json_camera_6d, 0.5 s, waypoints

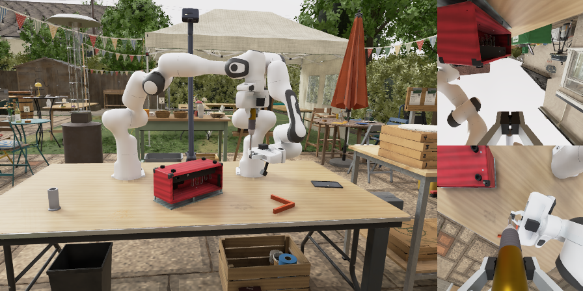R 156 -141 1392, -4 98 22, 72 -12 69, 34. L 162 53 1439, -88 13 -45, 47 18 -86, 2. Camera 1281, 2 -98 -19
{"right": {"position": [0.156, -0.141, 1.392], "rotation": [-0.695, -0.183, 0.695, 0.718, -0.123, 0.685], "gripper": 0.034}, "left": {"position": [0.162, 0.053, 1.439], "rotation": [0.026, 0.975, 0.221, 0.469, 0.183, -0.864], "gripper": 0.002}}

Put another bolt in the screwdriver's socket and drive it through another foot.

{"right": {"position": [0.158, -0.122, 1.396], "rotation": [-0.695, -0.184, 0.695, 0.718, -0.123, 0.685], "gripper": 0.024}, "left": {"position": [0.162, 0.053, 1.438], "rotation": [0.026, 0.975, 0.221, 0.469, 0.183, -0.864], "gripper": 0.005}}
